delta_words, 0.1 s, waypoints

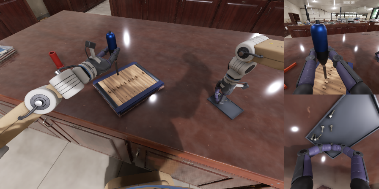R 395 543 411, 0 100 0, -23 0 -97, 0, tips 0 -8 128, 0 6 128. L -96 279 459, 51 7 86, 86 -3 -51, 21, tips 0 -9 150, 0 -46 156. Base. Head -8 50. Camera 542, 0 77 64, 100 0 0

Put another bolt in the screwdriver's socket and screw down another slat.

R down 1 tipaway 0t500507497i500492495 L right 0 tipaway 0 close 14t502447451i499572483 B500500501 E500500
